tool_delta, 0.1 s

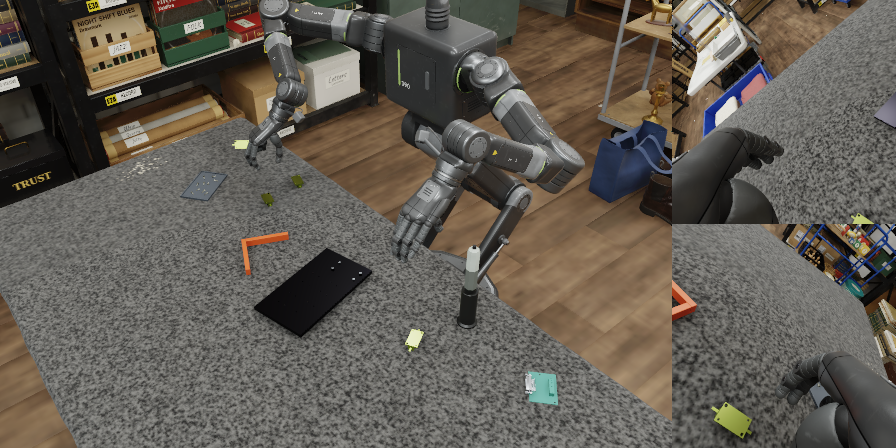R -261 1025 1633, 0 100 0, -92 0 -39, 51, tips 15 14 125, 23 79 125, 6 81 125, -10 40 67, -21 39 60. L 121 840 1019, 1 100 1, 80 -1 60, 96, tips 15 12 123, 21 -106 124, 4 -106 125, -13 -107 122, -28 -104 102. Base. Camera 1155, -3 61 79, 100 5 0

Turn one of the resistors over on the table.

R499498511500500502497t500500500i500498500m500497500r500500500l501499501 L500501499500500500500t500500500 B500500500
